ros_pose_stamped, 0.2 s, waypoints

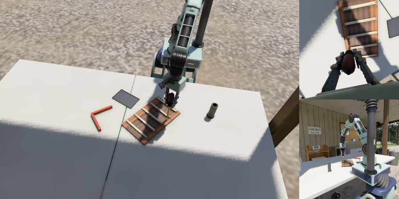R 519 -11 161, 3 -1 -100, -49 -87 -1, 30. Base. Camera 1290 -49 1035, -66 -6 -75, -15 99 5
pose: {position: {x: 0.5191, y: -0.0105, z: 0.1609}, orientation: {x: -0.967, y: 0.254, z: -0.017, w: 0.001}}
gripper: {position: 0.0302}
base: {forward: 0.0000, left: 0.0000, turn_left: 0.000}

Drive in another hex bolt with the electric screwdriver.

pose: {position: {x: 0.5114, y: -0.0034, z: 0.1605}, orientation: {x: -0.967, y: 0.254, z: -0.017, w: 0.001}}
gripper: {position: 0.0014}
base: {forward: 0.0000, left: -0.0001, turn_left: 0.000}
